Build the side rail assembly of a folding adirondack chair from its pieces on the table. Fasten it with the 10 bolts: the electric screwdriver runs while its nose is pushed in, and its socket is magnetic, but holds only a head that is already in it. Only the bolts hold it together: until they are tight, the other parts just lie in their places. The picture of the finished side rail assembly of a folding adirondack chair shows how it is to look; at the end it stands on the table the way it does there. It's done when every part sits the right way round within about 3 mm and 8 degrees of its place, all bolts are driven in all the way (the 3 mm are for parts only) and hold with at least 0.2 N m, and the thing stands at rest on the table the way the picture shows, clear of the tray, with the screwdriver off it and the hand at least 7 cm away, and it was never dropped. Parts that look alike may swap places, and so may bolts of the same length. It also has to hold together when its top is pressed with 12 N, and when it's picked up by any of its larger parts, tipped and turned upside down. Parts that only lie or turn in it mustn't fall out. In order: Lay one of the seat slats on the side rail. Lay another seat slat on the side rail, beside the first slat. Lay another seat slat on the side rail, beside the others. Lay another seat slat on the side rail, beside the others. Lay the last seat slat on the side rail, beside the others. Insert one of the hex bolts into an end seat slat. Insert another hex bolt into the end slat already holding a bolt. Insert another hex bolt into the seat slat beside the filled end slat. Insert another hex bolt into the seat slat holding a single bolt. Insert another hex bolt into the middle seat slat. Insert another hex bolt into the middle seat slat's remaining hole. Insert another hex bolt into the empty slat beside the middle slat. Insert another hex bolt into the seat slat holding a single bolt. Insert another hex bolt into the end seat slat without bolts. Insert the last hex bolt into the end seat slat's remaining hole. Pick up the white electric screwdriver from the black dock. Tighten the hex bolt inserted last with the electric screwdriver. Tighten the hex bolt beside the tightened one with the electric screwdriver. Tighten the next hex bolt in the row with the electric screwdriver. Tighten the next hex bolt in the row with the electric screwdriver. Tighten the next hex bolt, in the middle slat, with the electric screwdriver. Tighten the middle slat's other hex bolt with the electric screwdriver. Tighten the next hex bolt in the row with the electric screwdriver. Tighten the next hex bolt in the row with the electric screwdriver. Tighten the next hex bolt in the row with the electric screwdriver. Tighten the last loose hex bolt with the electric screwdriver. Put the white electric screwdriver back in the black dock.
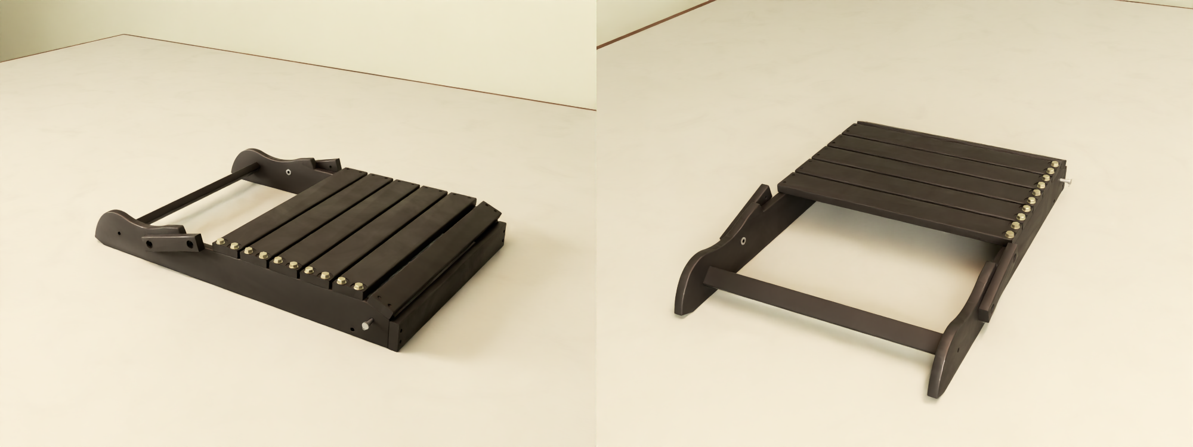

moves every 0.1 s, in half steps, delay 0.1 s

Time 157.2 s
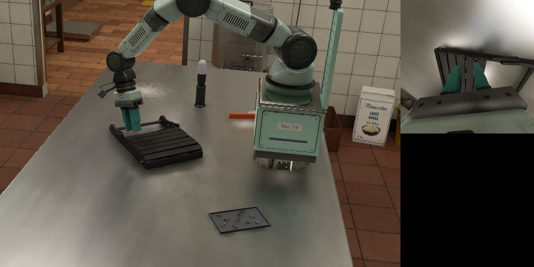C525 R459701670525594478427533560025e503589673

R525464403491414492495
R528476399490410490500
R533484401489410488500
R535490404488410486500
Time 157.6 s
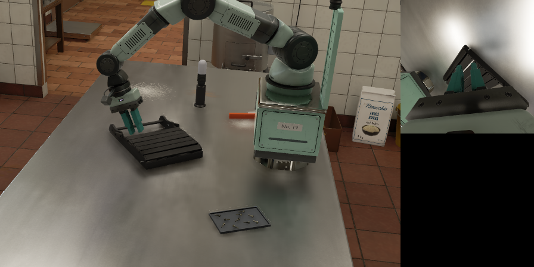C525 R464695653539592490409540511020e504590664

R541496406489412485500
R541502410489414485500
R546502407490414483500
R549500412489416481500
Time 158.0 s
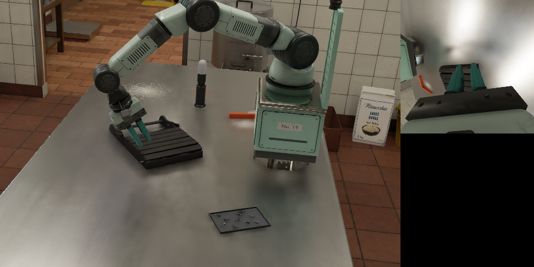C525 R472694633548587512426547452020e506596651

R555500411491416480500
R559502414493416479500
R563500421494418478500
R565500429496420477500
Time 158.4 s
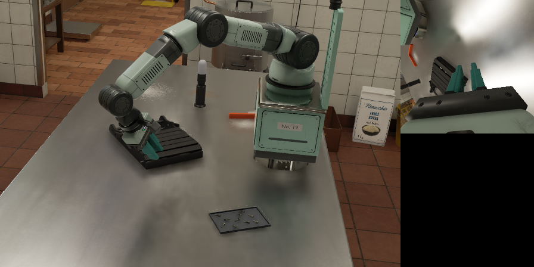C525 R484694615546581536475551418020e512603637

R569502431495422475500
R572506429497420474500
R572506436500422475500
R574506440503422473500
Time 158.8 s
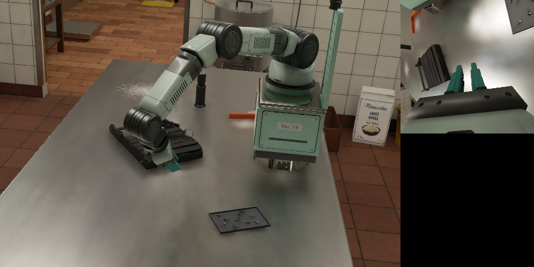C525 R500695599530575559539547421020e524609619

R574508444506426474500
R576512443506426474500
R580514446509428474500
R583514451511428475500
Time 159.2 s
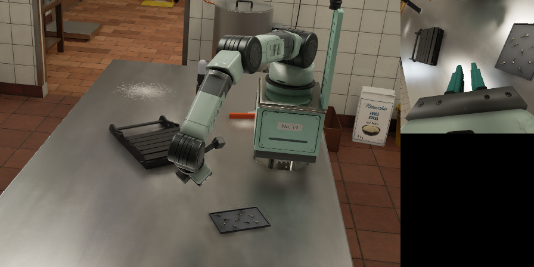C525 R513697588511569572578539451020e535613610

R591516453513428474500
R592516455514430476500
R593520461517434477500
R592524468519434478500
